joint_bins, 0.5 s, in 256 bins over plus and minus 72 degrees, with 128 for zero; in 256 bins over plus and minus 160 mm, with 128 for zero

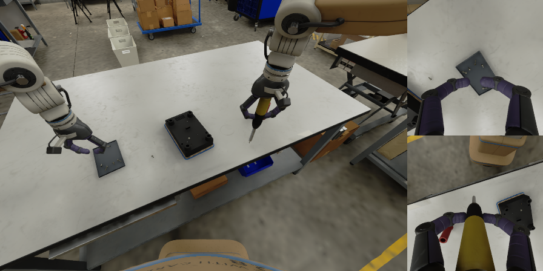R joints 119 9 -121 73 -70 33 59, 474 -167 209, 1 3 -100, -9 100 3, 23, tips 0 -21 129, 0 18 130. L joints 106 46 -117 94 -74 9 46, 411 372 107, 0 0 -100, 0 100 0, 17, tips 0 17 130, 0 -16 131. Torso joints 469. Base. Head 0 50. Camera 102 1 573, 64 0 -77, 0 -100 0

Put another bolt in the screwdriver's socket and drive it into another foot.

128 128 128 128 128 128 128 17 128 128 128 128 128 128 128 128 128 128 128 128 128 33 128 128 128 128 128 128 128 134 130 136 128 128
